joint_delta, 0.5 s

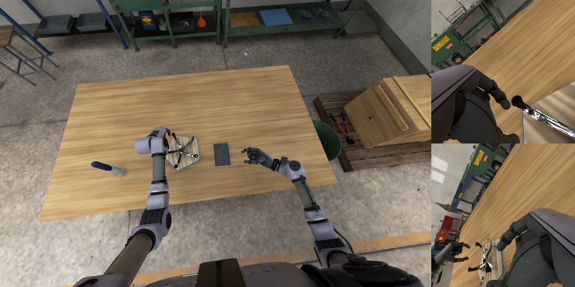R joints -13 25 100 100 -52 26, 400 -184 172, 0 100 0, 91 0 -42, 27, tips 15 18 125, 23 75 125, 5 44 74, -11 40 66, -27 38 59. L joints 16 -1 79 7 -55 -11, 587 238 101, 5 -3 -100, -99 16 -6, 22, tips 15 -21 124, 23 -72 126, 5 -44 74, -11 -40 66, -27 -38 60. Torso joints 563. Base. Camera 216 -7 890, 36 -4 -93, -12 -99 0

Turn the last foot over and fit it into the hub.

R500500500500501500499t500500500i500500500m500500500r500500499l500500499 L334599726582429524499t500500501i500500500m500500500r500500500l500500500
